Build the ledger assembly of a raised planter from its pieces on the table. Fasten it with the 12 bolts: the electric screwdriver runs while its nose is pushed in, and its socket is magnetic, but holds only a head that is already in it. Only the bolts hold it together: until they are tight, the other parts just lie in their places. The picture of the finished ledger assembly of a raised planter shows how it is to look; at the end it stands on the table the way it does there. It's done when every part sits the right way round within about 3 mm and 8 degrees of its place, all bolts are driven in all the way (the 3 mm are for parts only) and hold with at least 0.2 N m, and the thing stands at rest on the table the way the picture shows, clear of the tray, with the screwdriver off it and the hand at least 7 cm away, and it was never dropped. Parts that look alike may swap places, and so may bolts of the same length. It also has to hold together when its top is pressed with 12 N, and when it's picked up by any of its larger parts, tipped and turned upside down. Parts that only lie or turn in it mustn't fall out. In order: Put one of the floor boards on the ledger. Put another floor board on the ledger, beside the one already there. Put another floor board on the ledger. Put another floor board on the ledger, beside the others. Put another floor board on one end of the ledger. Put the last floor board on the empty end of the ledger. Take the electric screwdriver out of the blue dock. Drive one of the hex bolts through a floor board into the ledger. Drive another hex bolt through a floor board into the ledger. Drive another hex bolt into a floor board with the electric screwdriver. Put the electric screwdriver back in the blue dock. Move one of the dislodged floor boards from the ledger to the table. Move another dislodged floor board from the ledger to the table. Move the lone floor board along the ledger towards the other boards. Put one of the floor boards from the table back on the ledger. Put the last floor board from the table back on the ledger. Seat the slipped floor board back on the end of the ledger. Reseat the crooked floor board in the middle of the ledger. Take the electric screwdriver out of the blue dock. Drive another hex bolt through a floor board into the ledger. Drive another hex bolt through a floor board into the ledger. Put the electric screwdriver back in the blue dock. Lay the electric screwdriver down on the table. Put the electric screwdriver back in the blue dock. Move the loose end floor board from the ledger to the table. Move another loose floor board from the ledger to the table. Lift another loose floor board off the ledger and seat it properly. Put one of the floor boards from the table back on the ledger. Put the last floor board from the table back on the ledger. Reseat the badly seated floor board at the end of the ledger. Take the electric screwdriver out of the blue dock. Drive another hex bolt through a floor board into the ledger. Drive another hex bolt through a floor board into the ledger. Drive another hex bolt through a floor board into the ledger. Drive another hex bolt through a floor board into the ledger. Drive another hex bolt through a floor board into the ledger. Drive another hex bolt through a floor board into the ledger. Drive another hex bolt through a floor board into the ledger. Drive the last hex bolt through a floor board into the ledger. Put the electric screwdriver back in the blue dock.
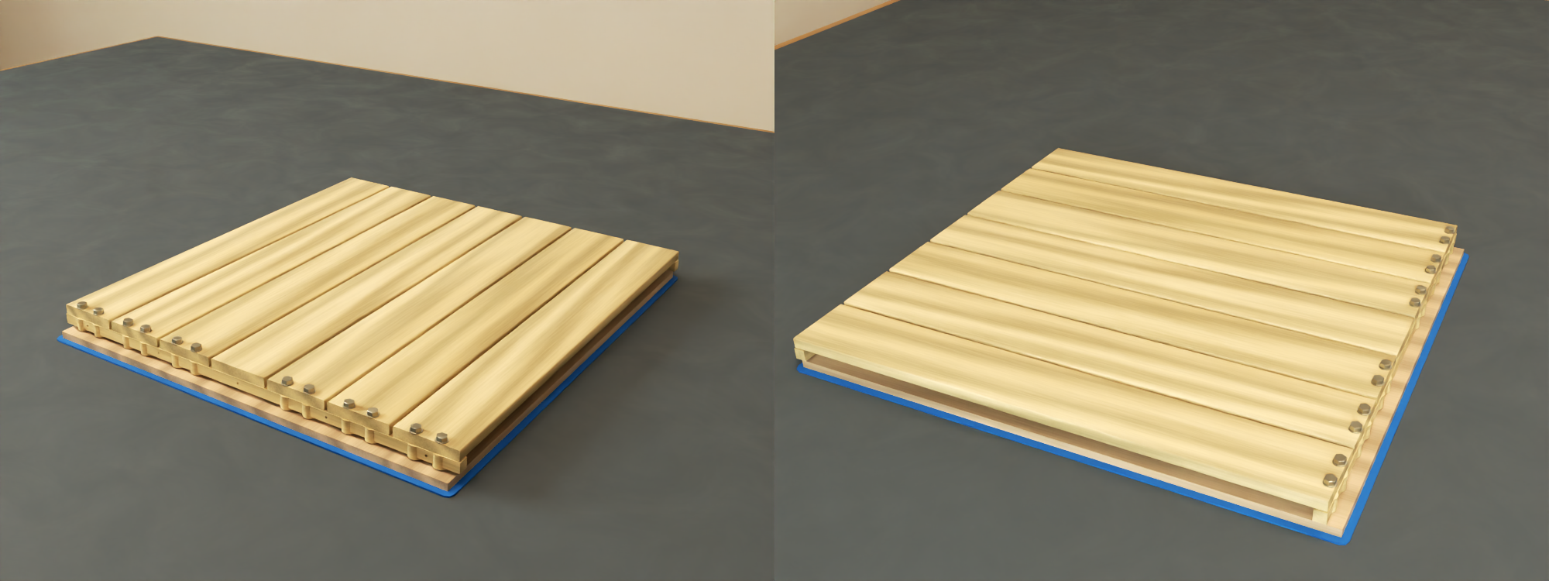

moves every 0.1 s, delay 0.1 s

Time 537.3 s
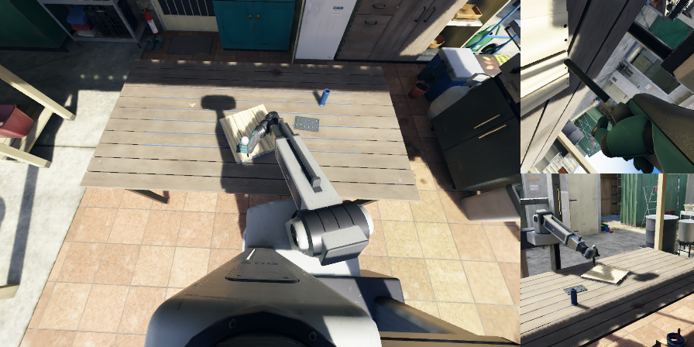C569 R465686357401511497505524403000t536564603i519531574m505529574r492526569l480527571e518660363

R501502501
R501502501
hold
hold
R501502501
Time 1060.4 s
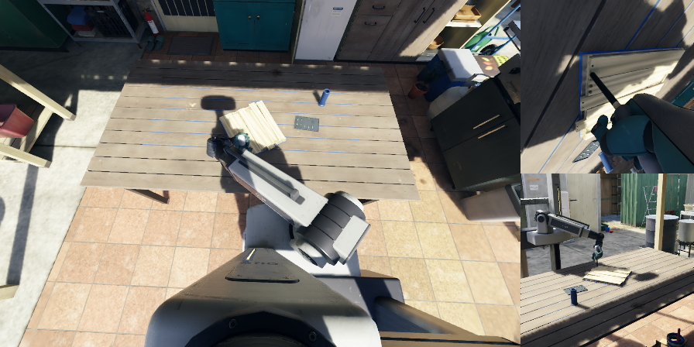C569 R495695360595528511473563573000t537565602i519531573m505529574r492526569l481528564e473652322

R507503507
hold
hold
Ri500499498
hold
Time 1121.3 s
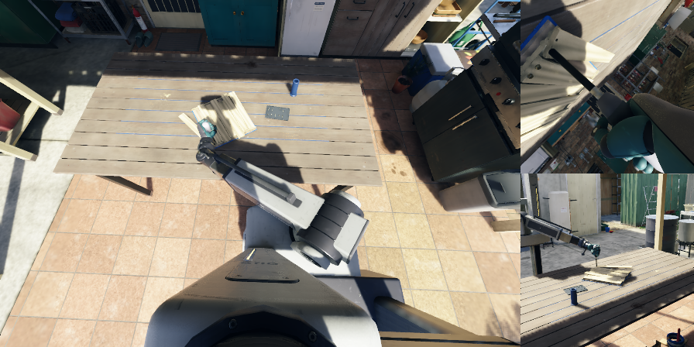C568 R442680396548508587413516547000t536563603i519532573m506529574r492525570l481527570e460658327

Rm500501499r499503482
hold
hold
hold
hold
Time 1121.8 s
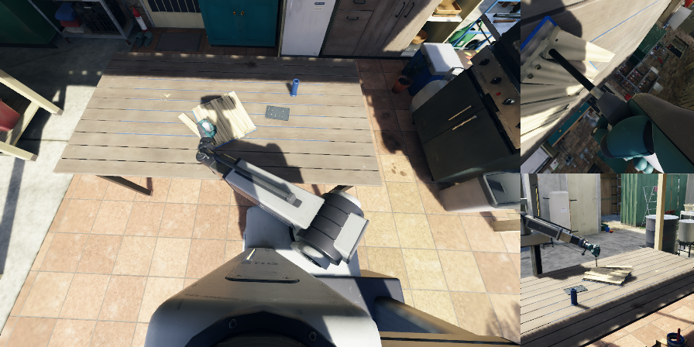C568 R442680396548508587413516547000t536563603i519532573m506529574r492525570l481527570e460658327

hold
Rl502499479
Rm500500499
hold
hold
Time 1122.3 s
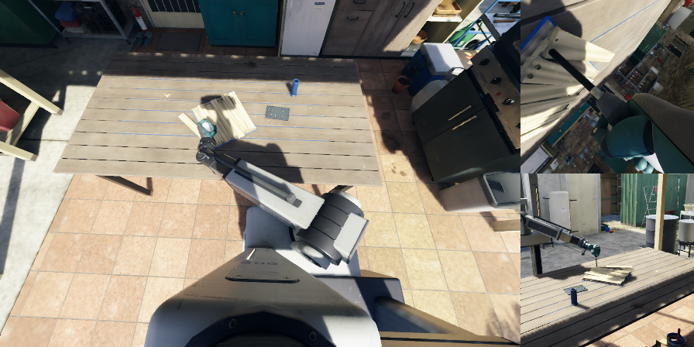C568 R442680396549508587413516547000t536563603i519532573m506529574r492525570l480527570e460658327

Rm500499498l503500479
hold
hold
hold
hold
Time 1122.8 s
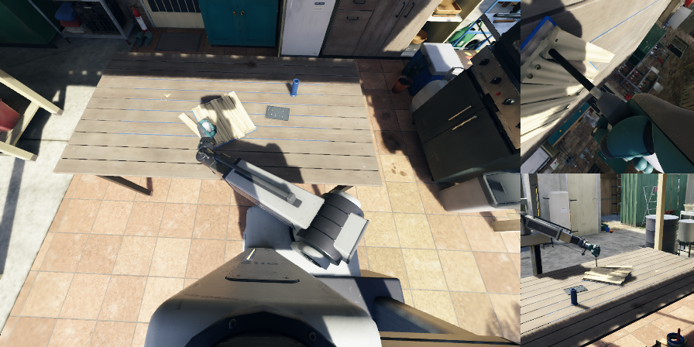C568 R442680396549508587413516547000t536563603i519532573m506529574r492525569l481527570e460658327

Rm500500499r499503483
hold
hold
R502501503i500498495
R502502503r500503483
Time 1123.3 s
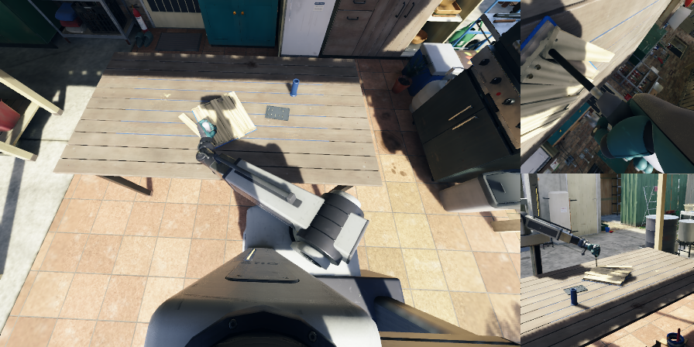C568 R442680396549508587413516547000t536563603i519532573m506529574r492525570l481527570e460658327

R502503502
R502503502l502500480
R501503502
R501504502
R502504502
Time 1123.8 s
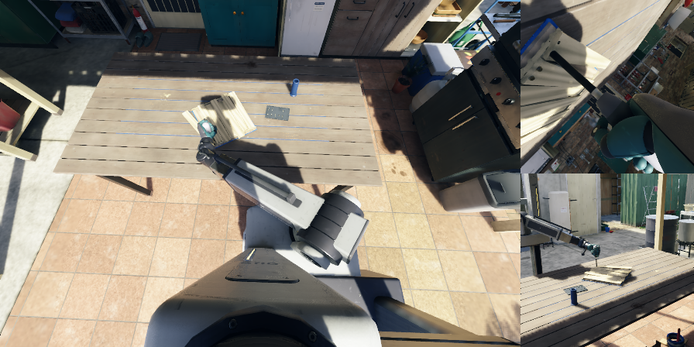C568 R441681396548508587413516547000t536563603i519531574m505529574r492526570l480527570e460659327

hold
hold
Ri501499495l502499480
hold
hold
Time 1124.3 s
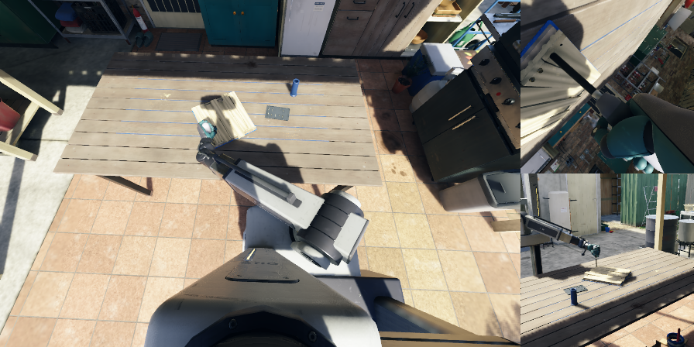C568 R441681396548508587413516547000t536563603i519531574m505529574r492526570l480527570e460659327

Rm500500498
hold
hold
Rr500502482l503499479
hold
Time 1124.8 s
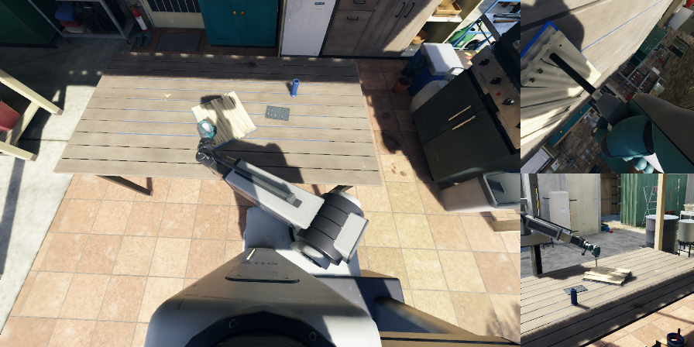C568 R441681396549508587413517547000t536563603i519531574m505529574r492526570l480527570e459658327

hold
Ri501499494
Rm500500497r500502481
hold
hold
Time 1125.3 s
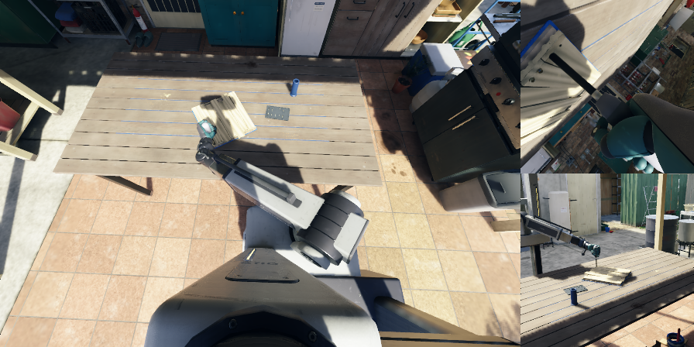C568 R441681396549508587413517547000t536563603i519531574m505529574r492526570l480527570e459658327

hold
Ri500499494l503500479
hold
hold
hold
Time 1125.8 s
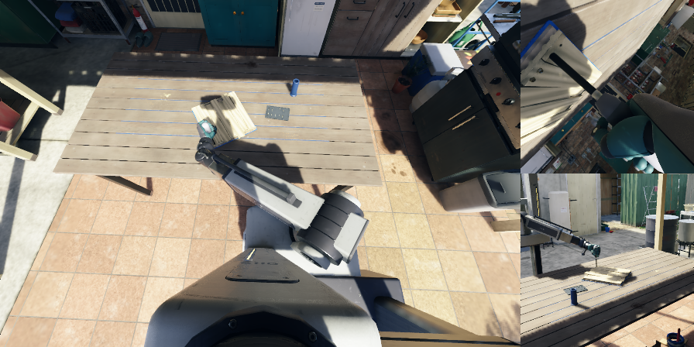C568 R441681396550508586414517548000t536563603i519532574m505529574r492526570l480527570e459658327

hold
hold
R504501503m501499498
R504499503i501499494
R504498502
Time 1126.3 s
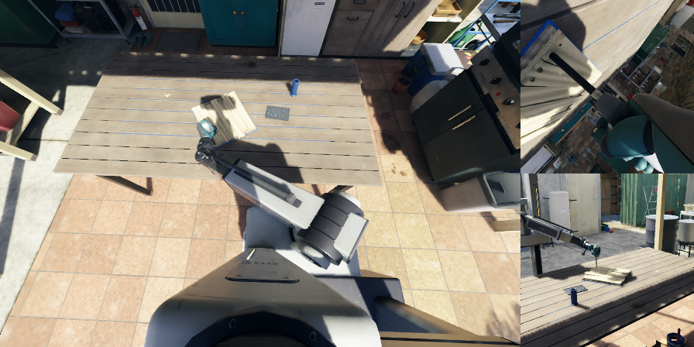C568 R442681396550508586414517548000t536563603i519532574m506528574r492526570l480527570e459658327

R504499502
hold
Rm500500498l503500480
hold
Rm499500498
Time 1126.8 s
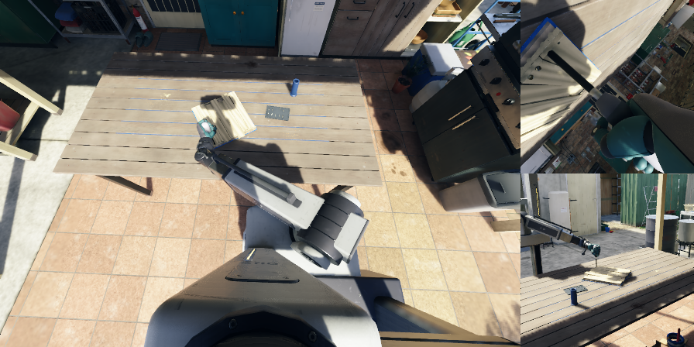C568 R442680396550508586414517549000t536563603i519532573m506528574r492526570l481527570e459658327

hold
hold
Rm500501498l502499480
hold
hold
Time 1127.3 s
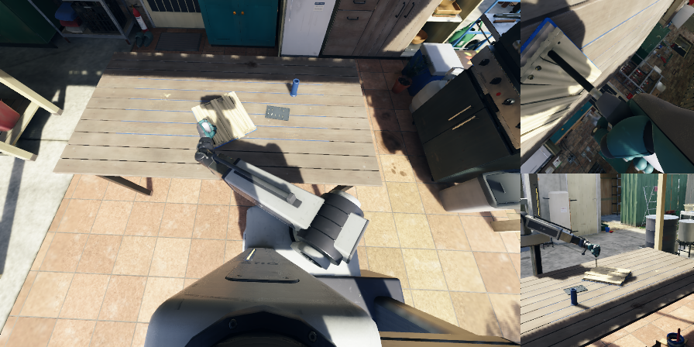C568 R442680396550508586414517548000t536563603i519532573m505529574r492526570l480527570e459658327

hold
hold
hold
hold
Rm500500498
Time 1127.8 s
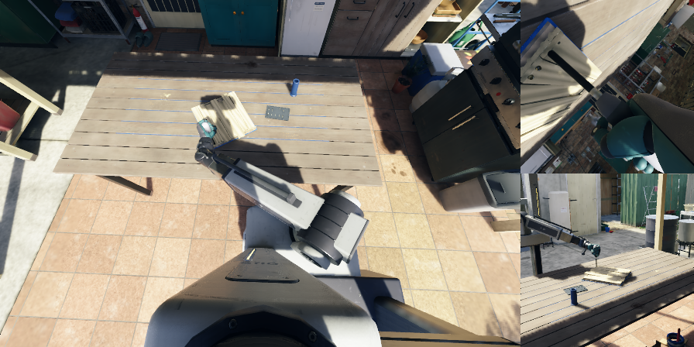C568 R442680396550508586414517548000t536563603i519532573m505529574r492526570l480527570e459658327

hold
Rl503500480
hold
hold
hold
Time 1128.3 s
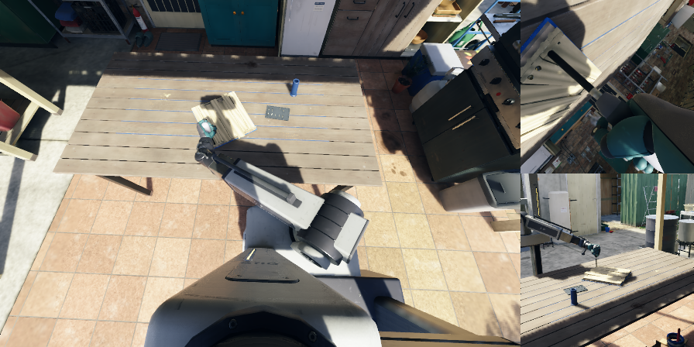C568 R442680396550508586414517549000t536563603i519532573m505529574r492526570l481527570e459658327

hold
hold
Ri500498495
hold
hold
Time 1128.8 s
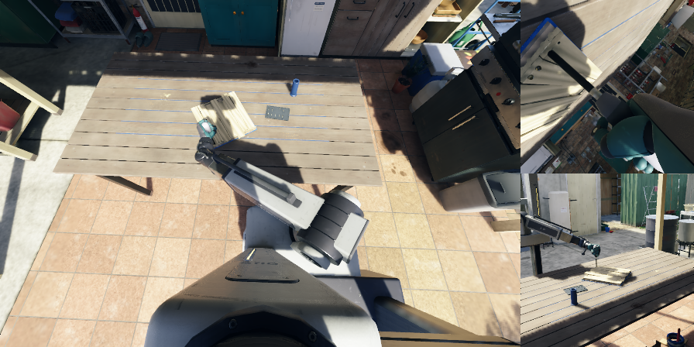C568 R442680396550508586414517548000t536563603i519531574m505529574r492526569l481527570e459658327

Rl502500480
Rm500499499
hold
hold
hold
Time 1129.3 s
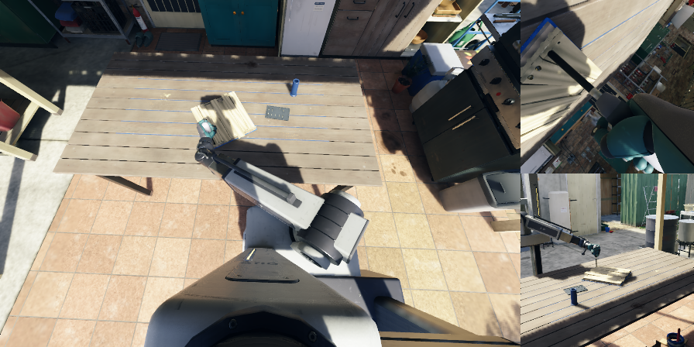C568 R442680396550508586414517548000t536563603i519531574m505528574r492526569l481527570e459658327

hold
Rm500500498
Rr499503482
Ri501499495l502500481
hold
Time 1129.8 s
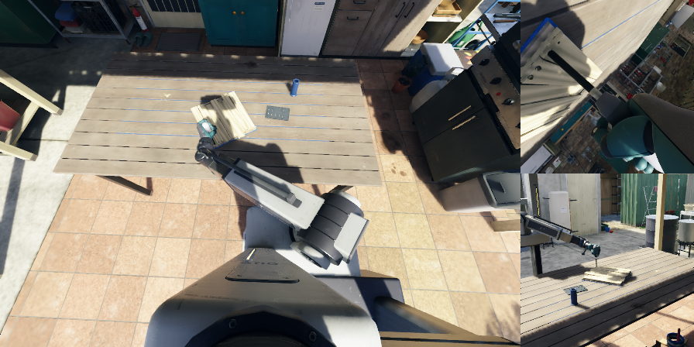C568 R442680396550508586414517548000t536563603i519531574m505528574r492526569l480527570e459658327

hold
Rm500501498
hold
hold
hold
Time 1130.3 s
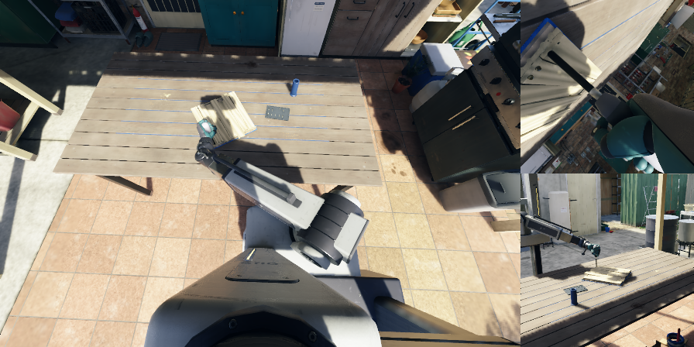C568 R442680396550508586414517548000t536563603i519531574m505529574r491526569l480527570e459658327

R503500502r500503482
hold
hold
Rm500500499
hold
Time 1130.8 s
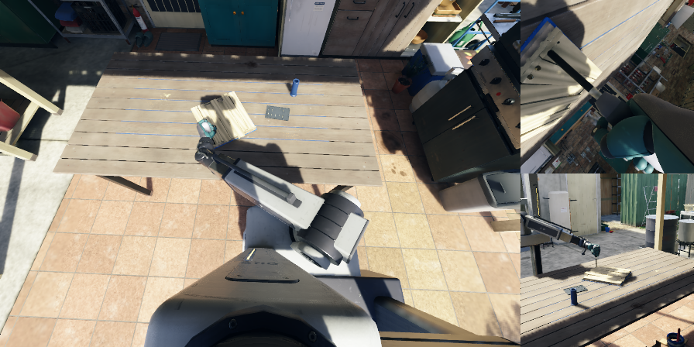C568 R442680396550508586414517548000t536563603i519531574m505529574r492526569l481527570e459657327

hold
R503501503
R503502503
R503503502i501500494
R503503502t498503499
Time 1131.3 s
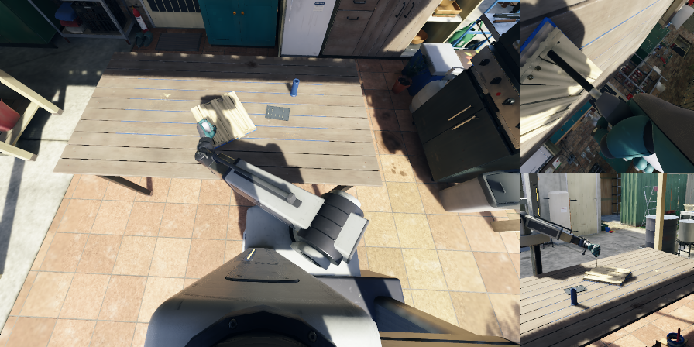C568 R442680396550508586414517548000t536563603i519532573m505529574r492526569l480527570e459658327

R503503502t498504498
R503503502
Rm500499498
Rt498504498i500499495
hold
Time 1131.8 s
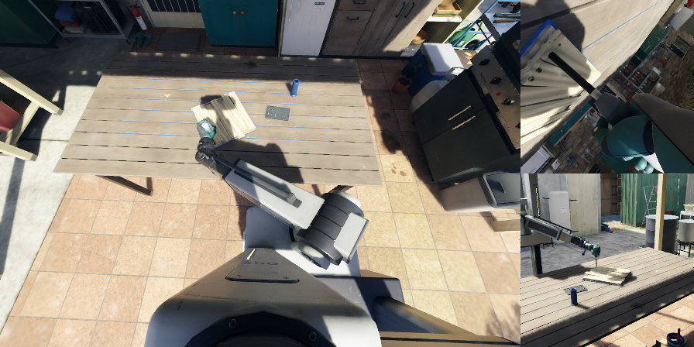C568 R441681396549508587414517547000t535564602i519532573m505529574r492526570l480527570e459658327

Rt497504498i500498495
Rl503499480
hold
R503502502t498504497
Ri501498494
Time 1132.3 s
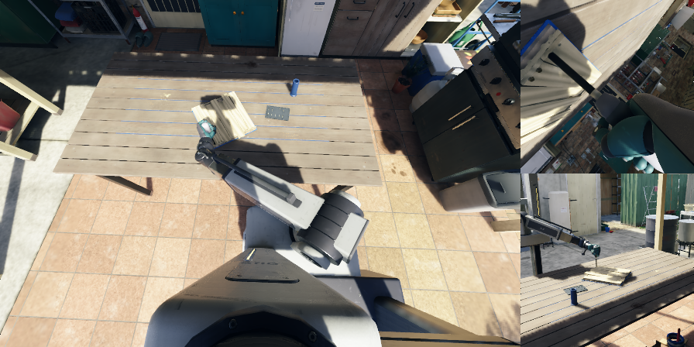C568 R441681396550508586414517548000t535564602i519532574m505529574r492526570l480527570e459658327

Rt498505497
hold
hold
R503501502
R503500502m501500497
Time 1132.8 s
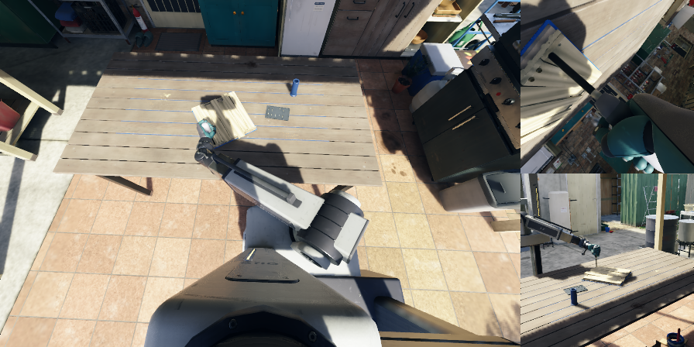C568 R441681396550508586414517548000t535565602i519532574m505529574r492526570l480527570e459658327

R502500502i502498494
R502499502
R503499502
hold
Rm500500498
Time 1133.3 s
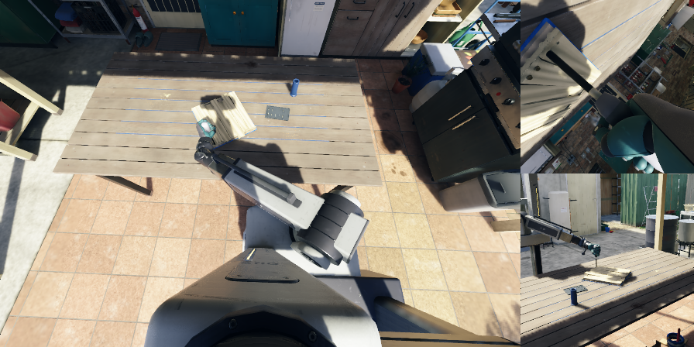C568 R441680396550508586414518548000t535565602i519532574m506529574r492526570l481527570e459657327

Rr499502481
Rt497505498
Rm499500498l502499480
Ri501498494
hold
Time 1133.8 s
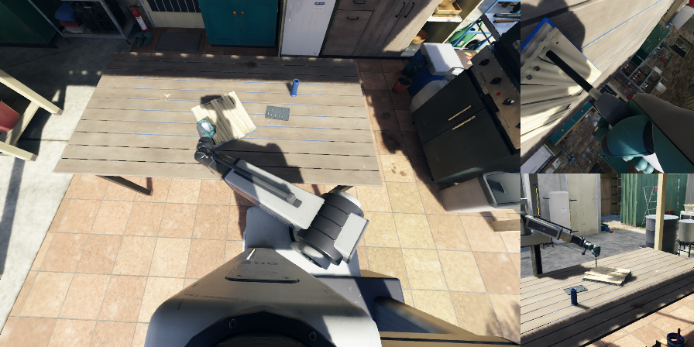C568 R441680396550508586414518548000t535565602i519532574m505529574r491526569l480527570e459657327

hold
Rm500501498
hold
Rt497506496r500503481
hold
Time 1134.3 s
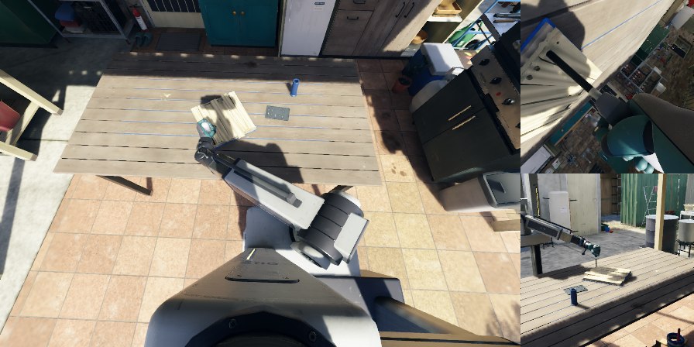C568 R441680396550508586414517548000t535565602i519532574m505529574r491526569l480527570e459657327

hold
Rm500500498
Rl503500481
hold
Ri501497494r500503482
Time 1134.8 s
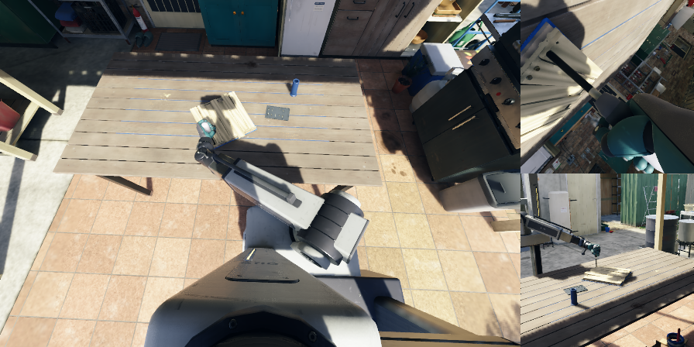C568 R441680396550508586414517548000t535565602i519532574m505529574r492526569l481527570e459657327

hold
hold
hold
R502501502
hold
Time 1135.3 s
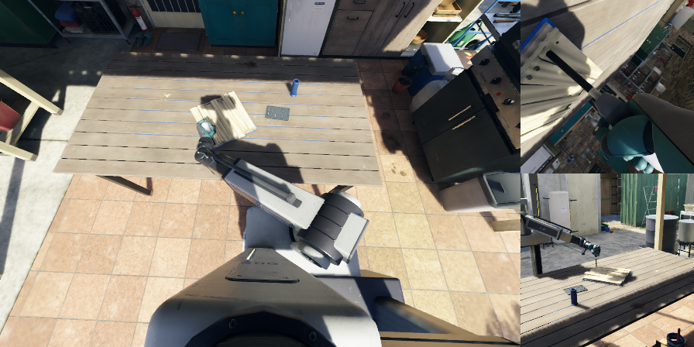C568 R441680396550508586414517548000t535565602i519531574m505529574r492526569l481527570e459657327

hold
Rm501499498
Rt498505497
Ri500498494
hold
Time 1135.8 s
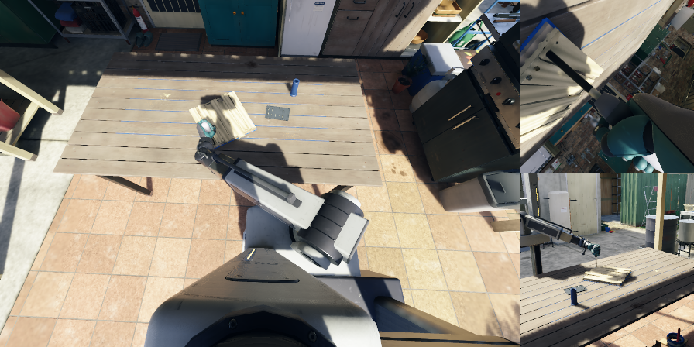C568 R441680396549508587414517548000t535565602i519531574m506529574r492526569l481527570e459657327

hold
hold
Rm500500499
Ri501498494
Rt499505496
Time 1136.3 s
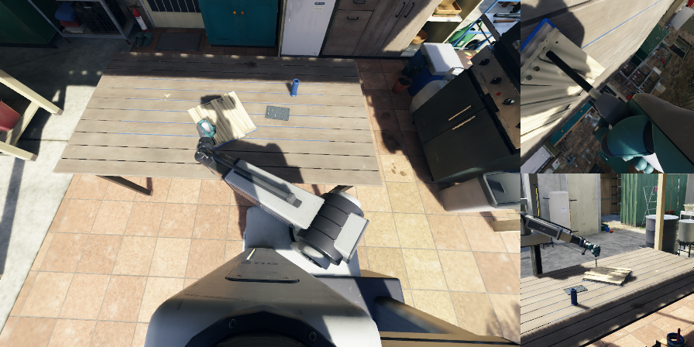C568 R441680396549508587414517548000t535565602i519531574m506529574r492526569l481527570e459657327

Rm499500498
hold
Rl502500481
Rt498504498
hold
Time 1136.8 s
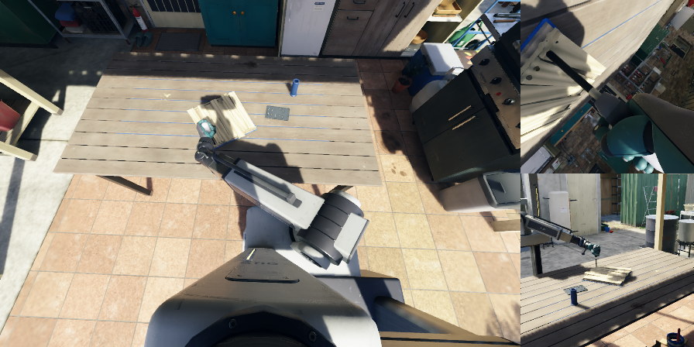C568 R441680396549508587414517548000t535566600i519531574m505529574r492526569l480527570e459657327

hold
hold
hold
Rt499504498
Rm501500498
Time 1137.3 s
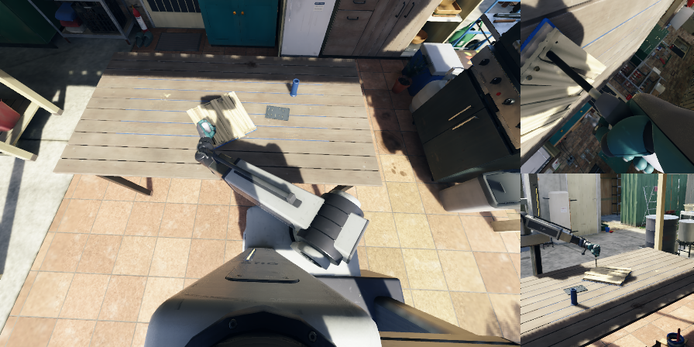C568 R441680396549508587414517547000t536566601i519531574m505529574r492526569l480527570e459657327

Rt499504499i501499494
hold
Rt498504498
R502501503499500503500
R502501504
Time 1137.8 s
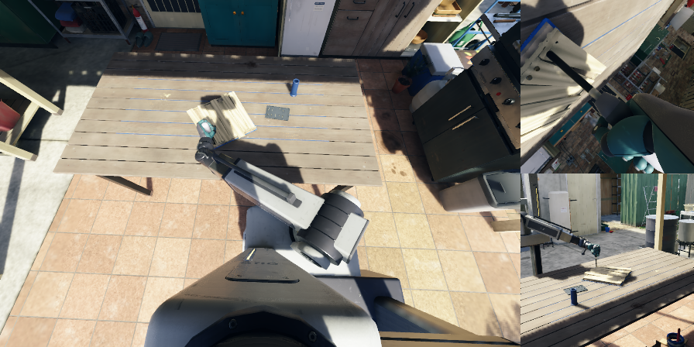C568 R441680396549508587413517547000t536565602i519532573m506529574r492526569l481527570e459657327

R503502505
R503502505498500503500
Rr499503482
Rm499501498
Rt498504497
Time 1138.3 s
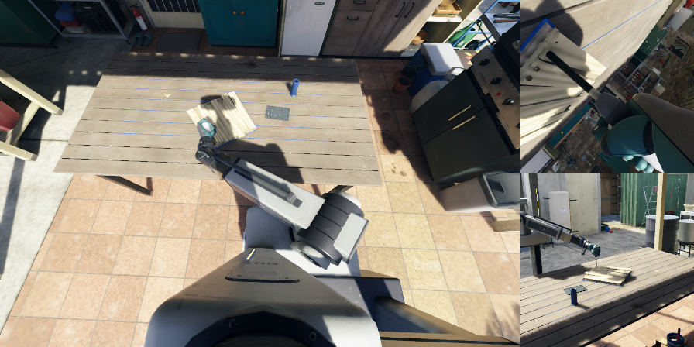C568 R441680397549509587413517547000t536565602i519532573m506529574r492526569l480527570e460657328

Ri501498494
hold
R503501504
hold
Rm500500499
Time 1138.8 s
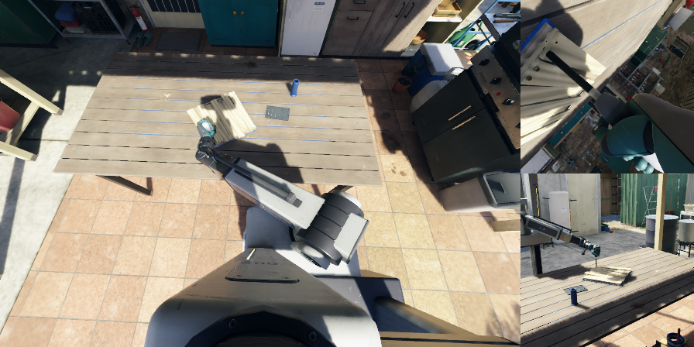C568 R441680396549509587413517547000t536565601i519531573m505529574r491526569l480527570e460657327

hold
Rr500503482
Rm501500498
hold
R504502505
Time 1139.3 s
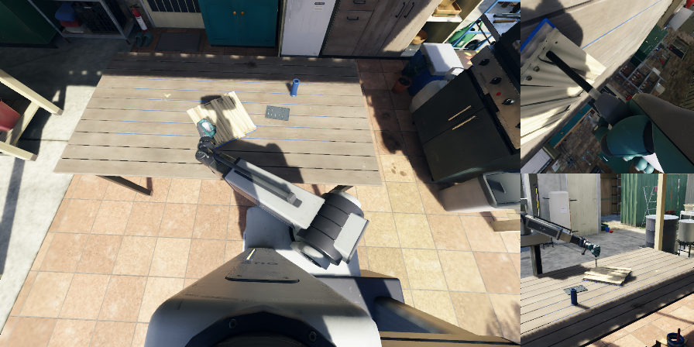C568 R441680396549509587413517547000t536565601i519531573m506529574r492526569l480527570e460657327

R505502505498501503500m500499498
R505502506
R505502506t499504499
R504502505498500504500
hold
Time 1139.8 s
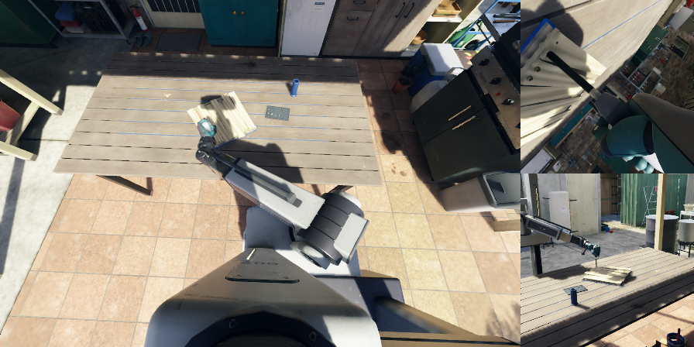C568 R442681397548510587413517546000t536565602i519531573m506529574r492526569l480527570e460657328

R505502505
Rt498505497
Rm500500498
Rt498505496
hold
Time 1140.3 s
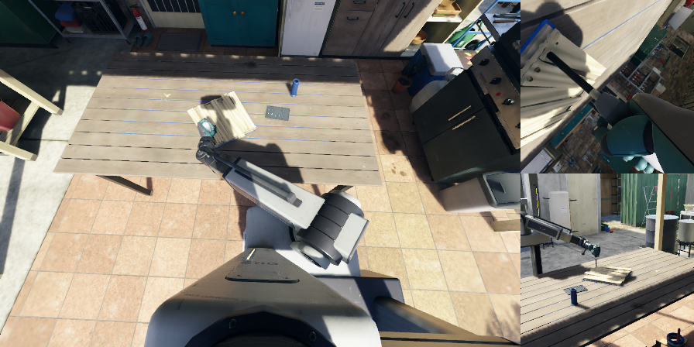C568 R442681397549510587413517547000t536565602i519531573m506528574r492526569l480527570e460657328

hold
hold
R505502506
R506502507i500499495
R506503507m500501498
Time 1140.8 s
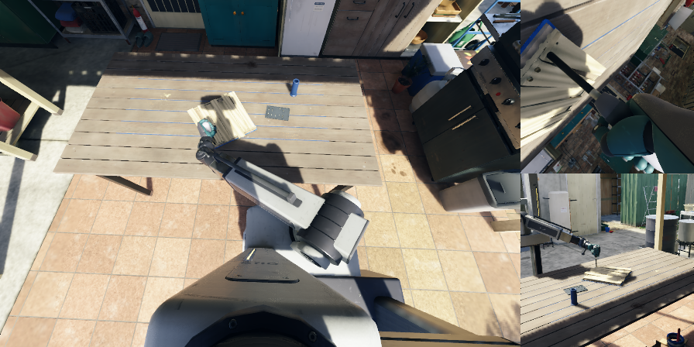C568 R442681397549510587413517547000t536565601i519531573m506529574r492526569l480527570e460657328

R506503507497500504500
Rl503500482
hold
hold
hold
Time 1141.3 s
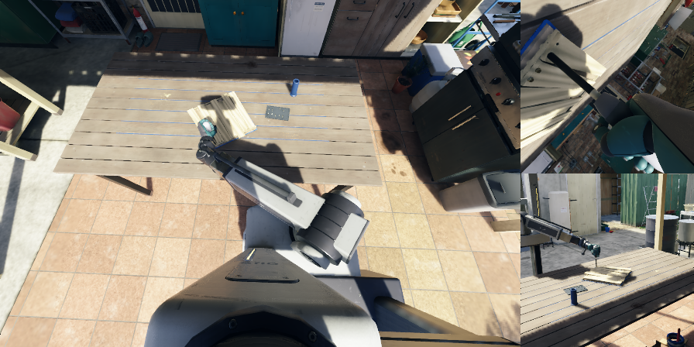C568 R442681397549511587413517547000t536566601i519532573m506529574r492526569l481527570e460657328

Rt498504498
hold
Rr500503483l502500482
Ri501498495m500500499
hold
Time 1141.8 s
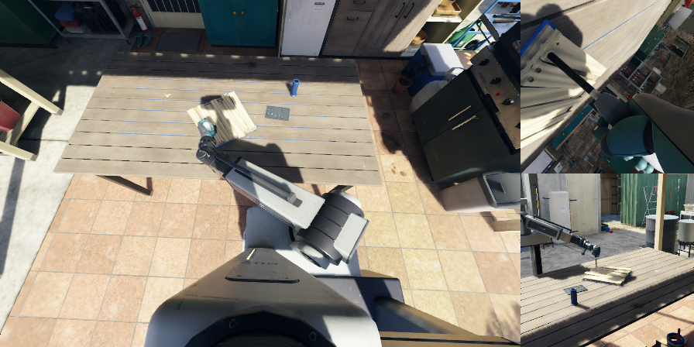C568 R442681397549511587413517546000t536565601i519532573m506529574r492526569l480527570e460657328

hold
hold
Rt498504498
Rm499499498
hold
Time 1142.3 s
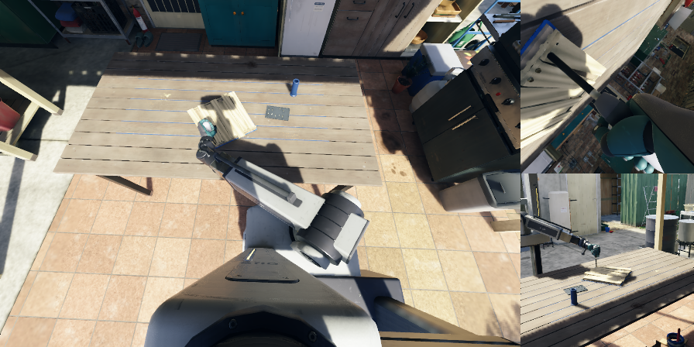C568 R442681397549511587413517546000t536565601i519531574m505529574r492526569l480527570e460657328

hold
Rm500500498
hold
hold
Rm501500498
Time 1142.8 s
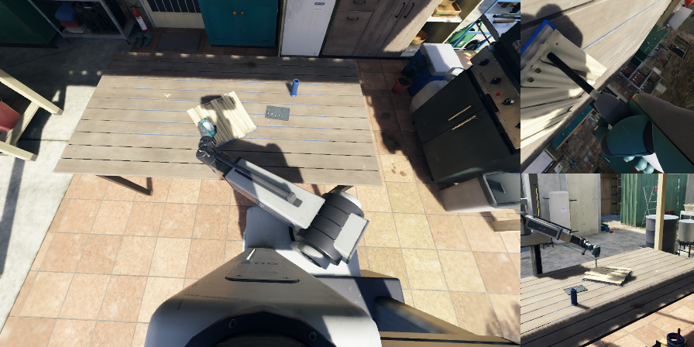C568 R442681397549511587413517547000t536565602i519531574m505529574r492526569l480527569e460657328

hold
hold
hold
hold
hold
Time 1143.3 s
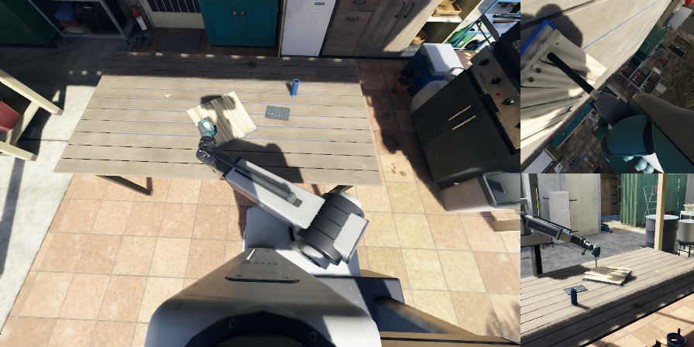C568 R442681397549511587413517547000t536565602i519531574m506529574r492526569l480527569e460657328

Rl503500482
hold
hold
hold
hold
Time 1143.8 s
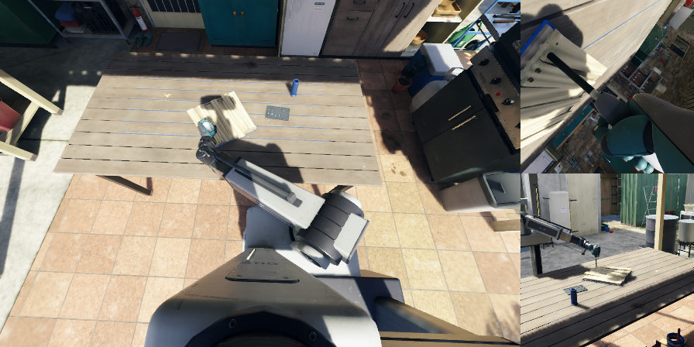C568 R442681397549511587413517547000t536565602i519531574m506529574r492526569l481527569e460657328

hold
Rm500501498
hold
Ri501499495
hold
